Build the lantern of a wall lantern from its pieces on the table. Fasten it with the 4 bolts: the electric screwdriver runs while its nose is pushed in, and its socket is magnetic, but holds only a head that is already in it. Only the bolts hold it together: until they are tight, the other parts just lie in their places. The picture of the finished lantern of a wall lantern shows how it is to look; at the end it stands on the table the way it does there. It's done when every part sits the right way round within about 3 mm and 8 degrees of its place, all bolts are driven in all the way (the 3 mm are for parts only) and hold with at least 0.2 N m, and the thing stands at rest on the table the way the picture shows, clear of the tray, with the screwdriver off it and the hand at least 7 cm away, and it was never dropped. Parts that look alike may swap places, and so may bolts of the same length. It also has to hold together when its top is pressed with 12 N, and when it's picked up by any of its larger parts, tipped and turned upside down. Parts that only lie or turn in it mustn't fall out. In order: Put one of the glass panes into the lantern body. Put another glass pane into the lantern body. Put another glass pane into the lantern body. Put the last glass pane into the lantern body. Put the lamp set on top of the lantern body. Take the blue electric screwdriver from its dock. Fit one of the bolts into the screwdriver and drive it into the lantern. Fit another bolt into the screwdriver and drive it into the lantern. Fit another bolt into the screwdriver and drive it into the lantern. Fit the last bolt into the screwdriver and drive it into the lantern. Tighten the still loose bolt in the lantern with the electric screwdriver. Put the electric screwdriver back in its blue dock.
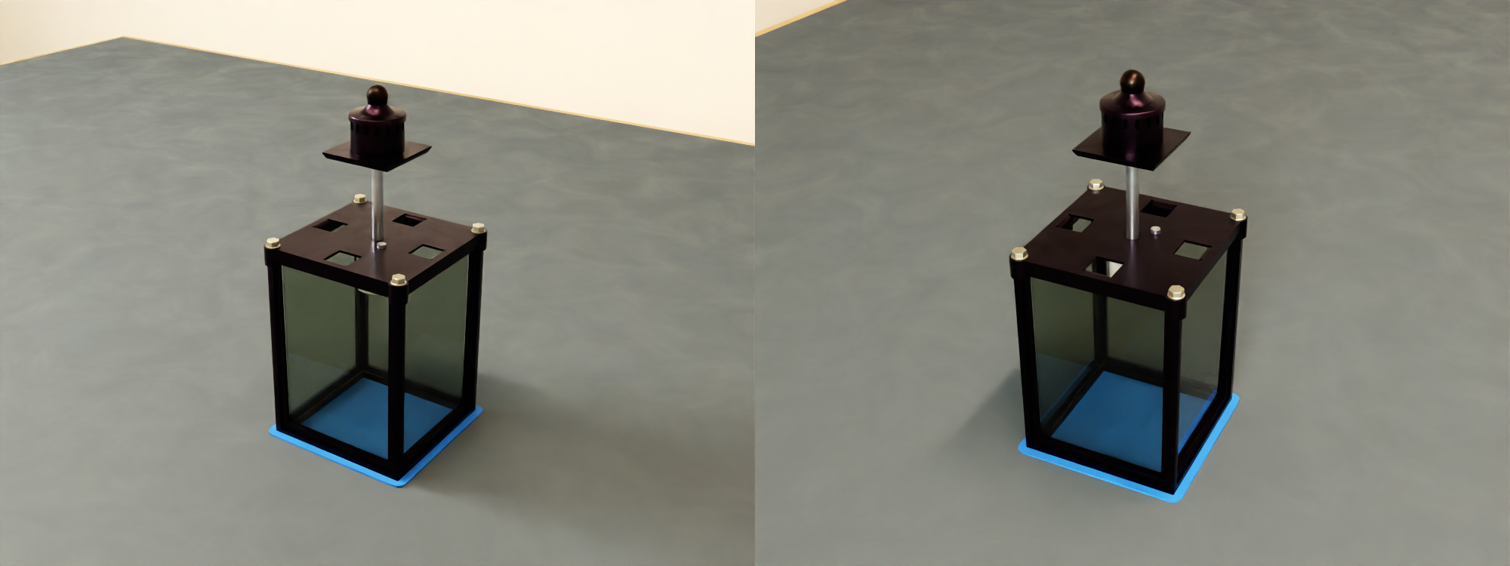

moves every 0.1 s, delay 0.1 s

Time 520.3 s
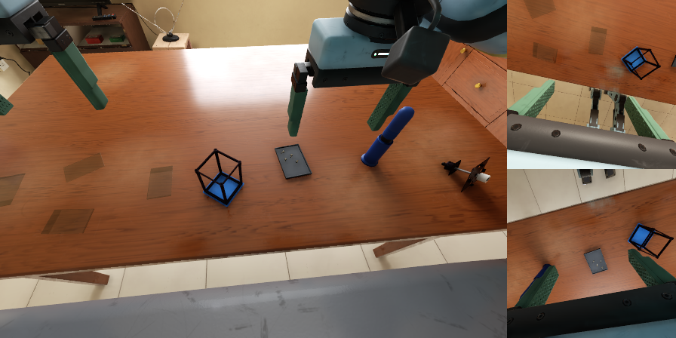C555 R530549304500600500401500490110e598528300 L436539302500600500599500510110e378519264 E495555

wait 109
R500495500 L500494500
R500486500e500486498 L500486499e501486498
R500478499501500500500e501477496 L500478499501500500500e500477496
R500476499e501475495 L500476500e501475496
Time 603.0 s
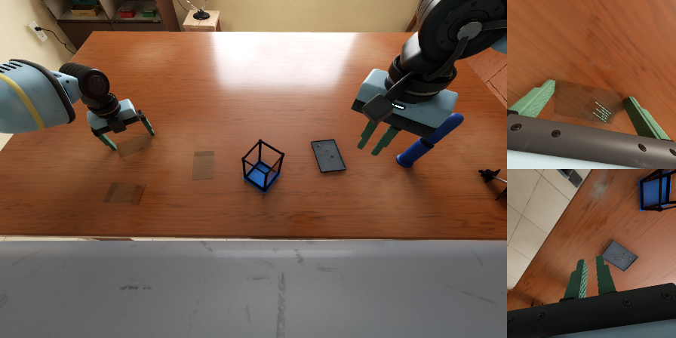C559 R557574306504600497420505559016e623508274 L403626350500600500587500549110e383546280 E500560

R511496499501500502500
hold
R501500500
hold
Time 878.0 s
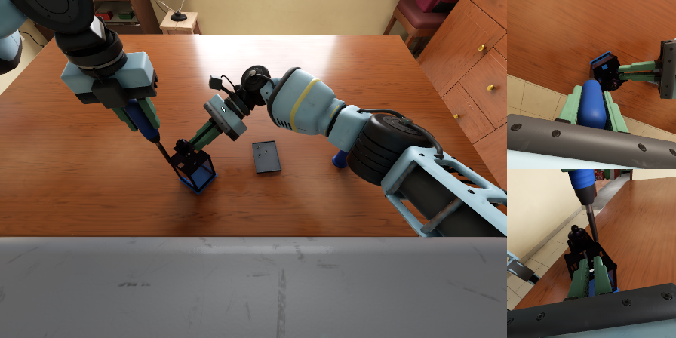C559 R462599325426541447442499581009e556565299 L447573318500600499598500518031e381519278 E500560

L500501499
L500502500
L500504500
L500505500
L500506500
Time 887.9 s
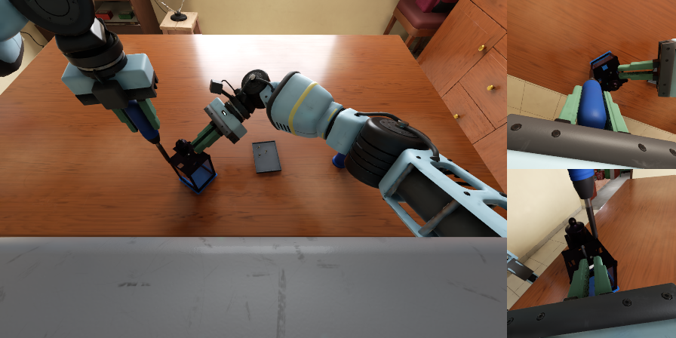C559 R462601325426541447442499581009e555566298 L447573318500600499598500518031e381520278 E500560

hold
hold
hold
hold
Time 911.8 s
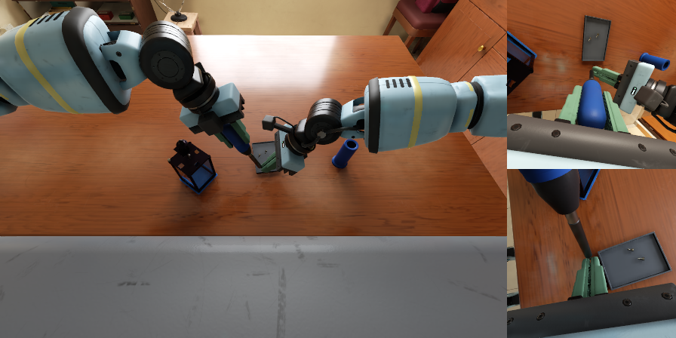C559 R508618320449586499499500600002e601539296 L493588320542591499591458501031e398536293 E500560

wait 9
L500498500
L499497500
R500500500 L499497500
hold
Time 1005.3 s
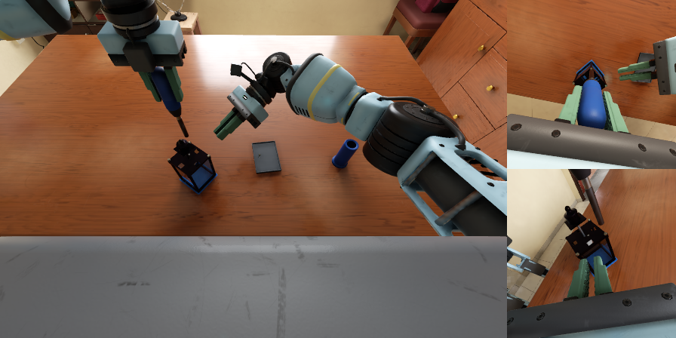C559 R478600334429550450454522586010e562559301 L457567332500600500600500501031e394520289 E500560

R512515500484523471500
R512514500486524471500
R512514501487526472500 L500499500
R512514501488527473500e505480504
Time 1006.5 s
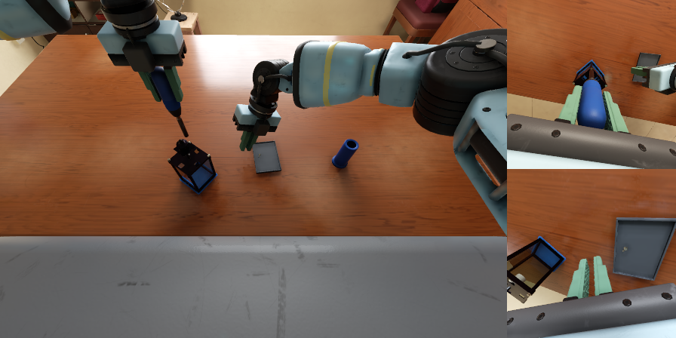C559 R494618337471593480592533522010e567537305 L457567332500600500600500501031e394520289 E500560

R513512501501537483500
R513511501503536484500e488489499
R512511501504533486500e493499499
R510509501504528489500e495502500
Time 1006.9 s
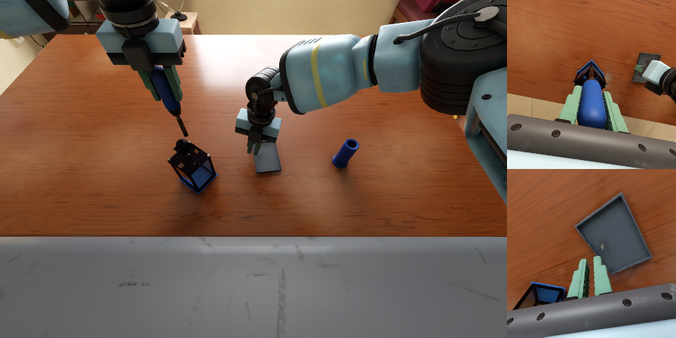C559 R500623337488599492595509471010e562529304 L457567332500600500600500501031e394520289 E500560

R507506500503521492500e497503500
R504504500503513495500
R502500501502506498500
hold
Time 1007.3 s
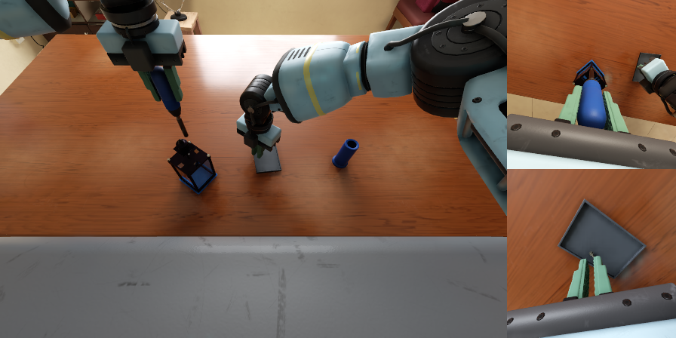C559 R503626337499600499582500443010e560530304 L457567332500600500600500501031e394520289 E500560

R500500500
hold
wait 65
R502500502
R503501504
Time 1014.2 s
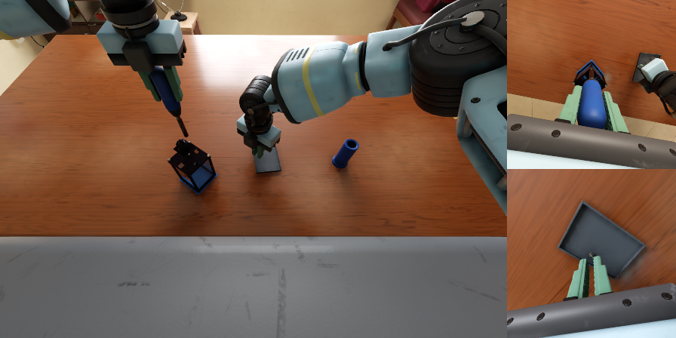C559 R503626337500600500581500441010e560530304 L457567332500600500600500501031e394520289 E500560

R504501504
R503501504
R503501504
R503502504
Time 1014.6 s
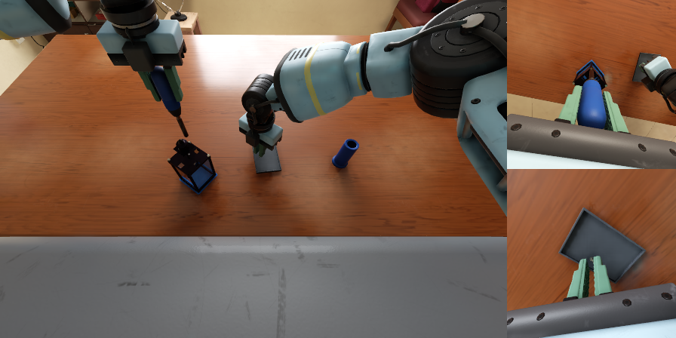C559 R505626339500600500581500441010e560530304 L457567332500600500600500501031e394520289 E500560

R504501504
R503502502
R501503501
R500504500
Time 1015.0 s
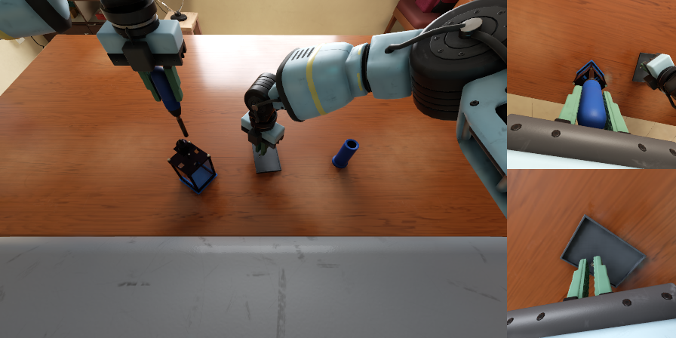C559 R506627341500600500581500441010e561531305 L457567332500600500600500501031e394520289 E500560

R499504499
R500503499
R500502500
R500502500
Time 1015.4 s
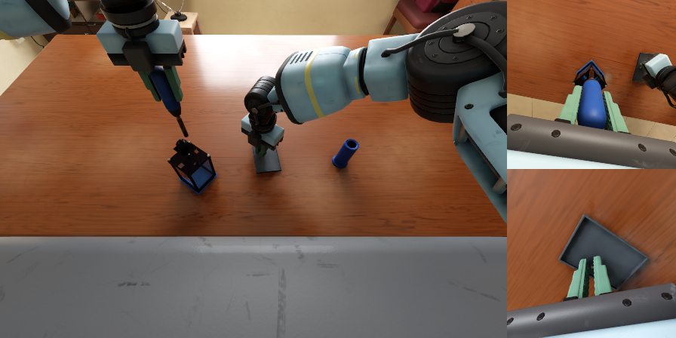C559 R506629341500600500581500441010e561532305 L457567332500600500600500501031e394520289 E500560

R500502500
R500502500
R500502500
R500502500
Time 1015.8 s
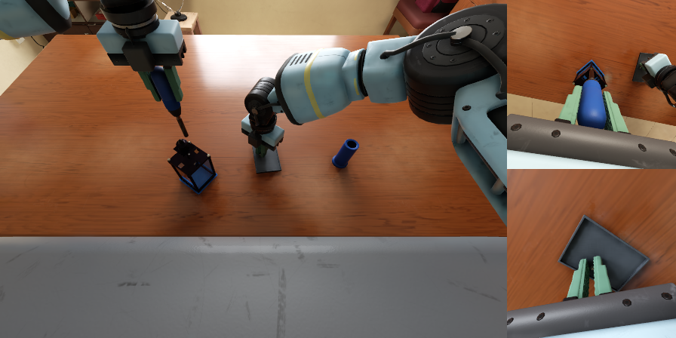C559 R506629341500600500581500441010e561533305 L457567332500600500600500501031e394520289 E500560

R500502500
R500500500
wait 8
R500500500500500500491
hold
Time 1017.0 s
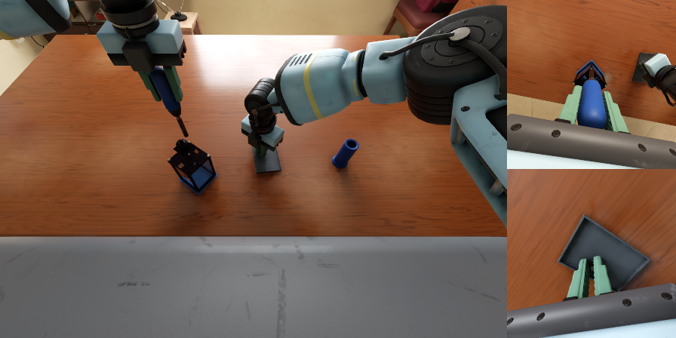C559 R506630341500600500581500441010e560533305 L457567332500600500600500501031e394520289 E500560

R500501500500501500500e503504500
hold
hold
hold
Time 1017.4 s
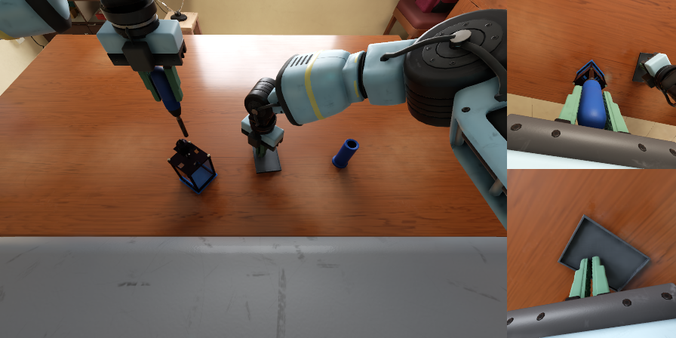C559 R506630341500600500580500440006e561534305 L457567332500600500600500501031e394520289 E500560

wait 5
R501500500
R505499500
R509498501
R510499501
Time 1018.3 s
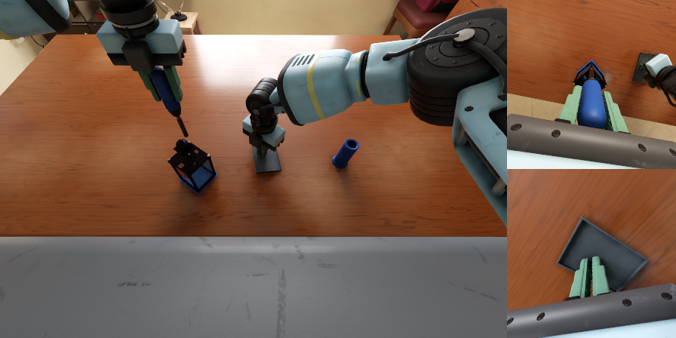C559 R507629341500600500580500440006e562534305 L457567332500600500600500501031e394520289 E500560

R509501500500500500515
R505502500500500500504
R502500500
R499494499499499500500
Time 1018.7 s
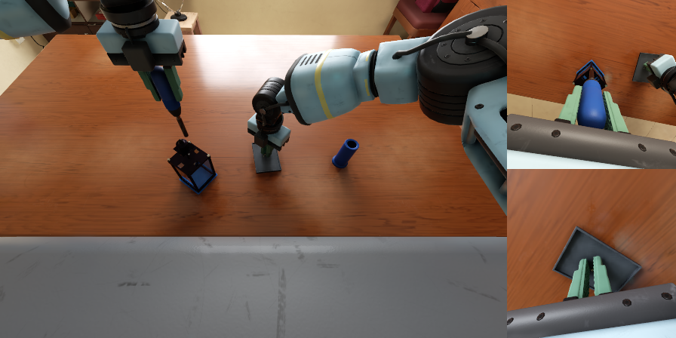C559 R510630341500600500580500440009e565533305 L457567332500600500600500501031e394520289 E500560

R498489498499496500500
R496490494498489502500
R495494489496483502503
R496497490496484502503
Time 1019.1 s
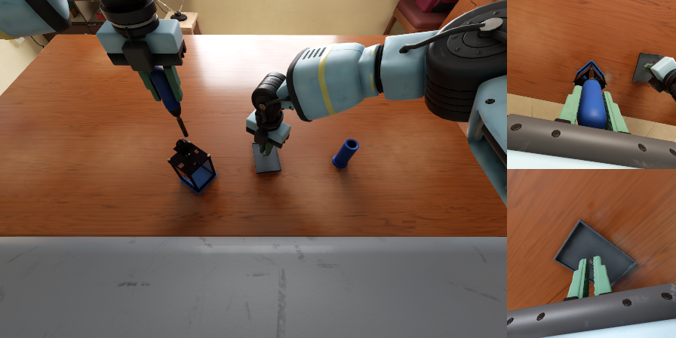C559 R509626339498600498586500450009e566532305 L457567332500600500600500501031e394520289 E500560

R497498493497488502503
R499499496498493501503
R499500498499498500503
R499500499500500500503
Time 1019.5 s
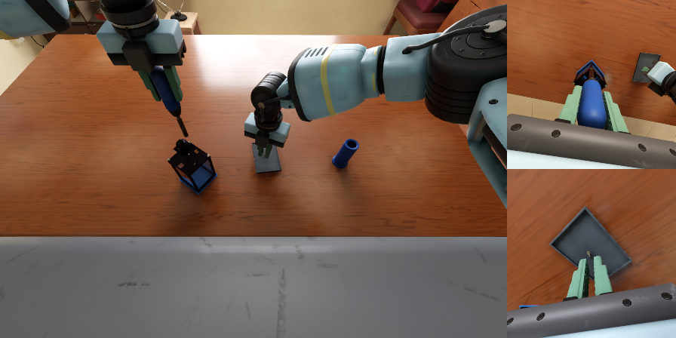C559 R508625336497600493593500463010e567533305 L457567332500600500600500501031e394520289 E500560

R500500500500500500496
hold
hold
hold
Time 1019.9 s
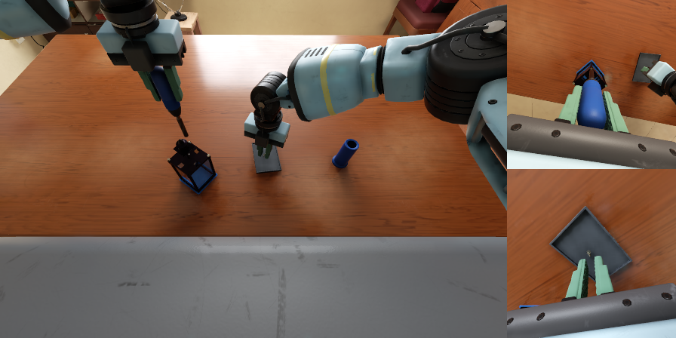C559 R508625336497600493593500463012e567533305 L457567332500600500600500501031e394520289 E500560

hold
hold
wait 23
R500501500
R499503500
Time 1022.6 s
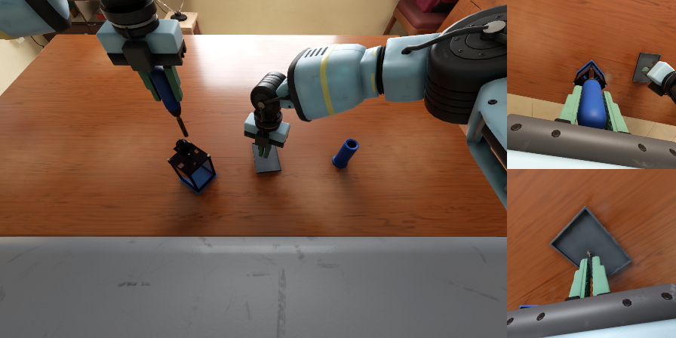C559 R508625336497600493593500463006e567533305 L457567332500600500600500501031e394520289 E500560

R499505499500499500500
R499506499
R500505500
R500504500
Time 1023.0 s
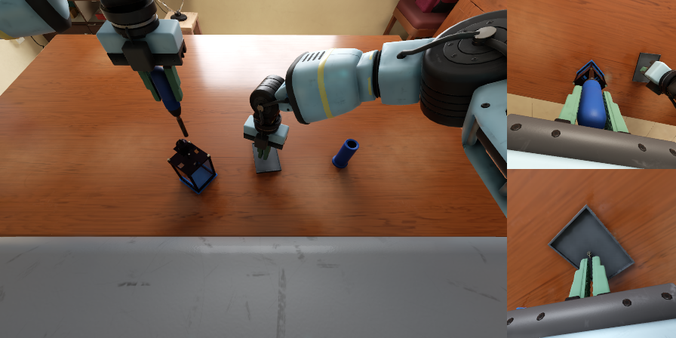C559 R508627336497600493593500464006e566534305 L457567332500600500600500501031e394520289 E500560

R500503500
R500503499
hold
R499501500
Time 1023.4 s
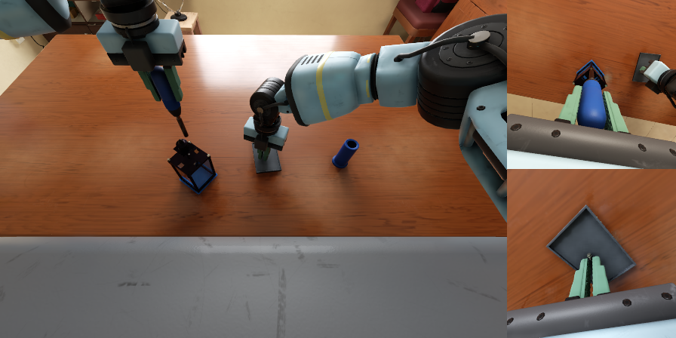C559 R508629336497600493593500464006e566535305 L457567332500600500600500501031e394520289 E500560

R499501500
R499502500
R500502500
R500502500
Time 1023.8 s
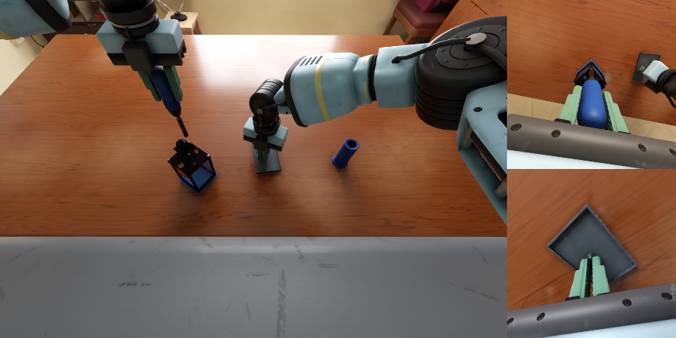C559 R507629336497600493593500464006e566535305 L457567332500600500600500501031e394520289 E500560

R501502500
R500500500
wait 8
R500500500500500500494
hold
R501501500
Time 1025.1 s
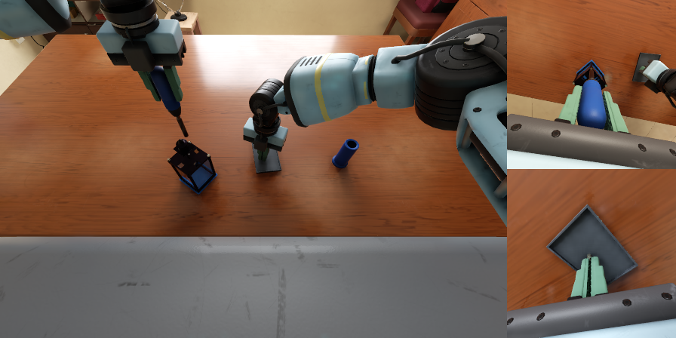C559 R507629336497600493593500464003e565536305 L457567332500600500600500501031e394520289 E500560

hold
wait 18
R500498500
R500491499
R500484498501495503500
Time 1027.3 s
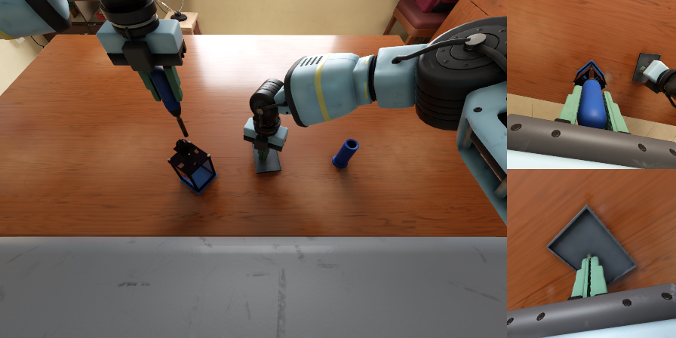C559 R508629336498600493593500464002e566536305 L457567332500600500600500501031e394520289 E500560

R500482495502484508500
R499485492503474512500
R499491491505468515500
R499496490507465516500 L503498501
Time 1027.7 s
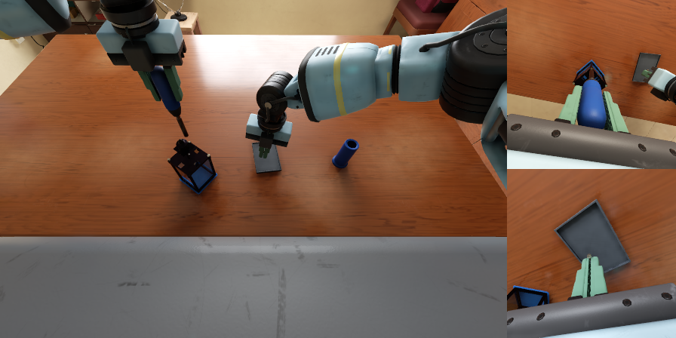C559 R507623334489599494598510485002e573532304 L457567332500600500600500501031e394520289 E500560

R499498489510465517500 L511496503500500498500
R499498489512465517500 L520493502500500496500
R499498490513466516500 L529493498500500493500
R499498490515467516500 L532496493500500490500
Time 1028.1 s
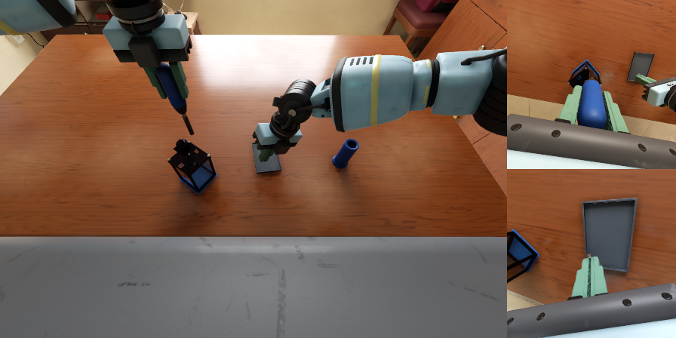C559 R507621330467594496587532539002e588536301 L462566333503600500600497501031e397520290 E500560

R500498489518467516500e529515487 L530502486500500487500
R500497489520468516500 L526509481500500486500
R499496490521469516500 L525518482500500487500
R500497490522471515500 L526525485499500487500e494520499
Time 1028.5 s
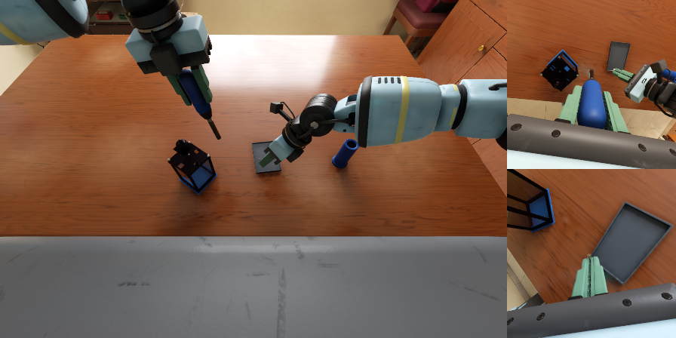C559 R507620325447585498548532582002e600543296 L475567328520598500598480501031e397524291 E500560

R500497491522474514500 L526527487499501487500
R500497491520478512500 L522524489500501489500
R500498493515485508500 L517518492500500492500
R500499496510491505500 L511511495500500494500
